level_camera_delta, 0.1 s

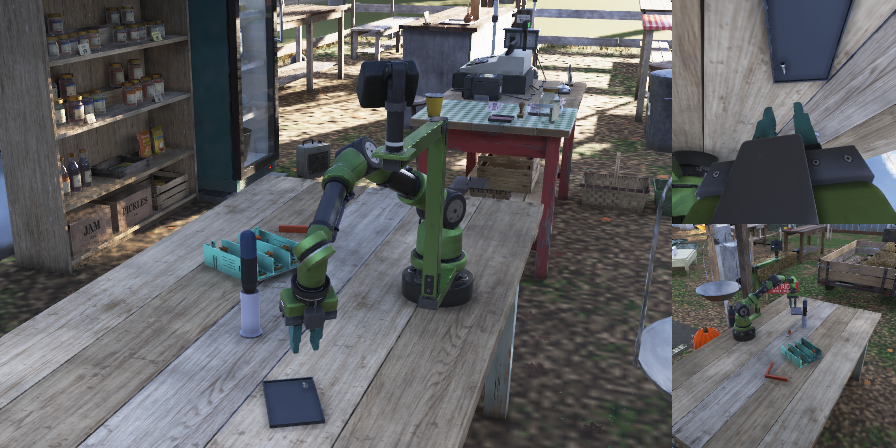R -54 691 1313, -9 95 30, -95 1 -32, 28. Camera 771, 0 33 94, 100 -1 0

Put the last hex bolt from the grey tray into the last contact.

R502517476500494500500
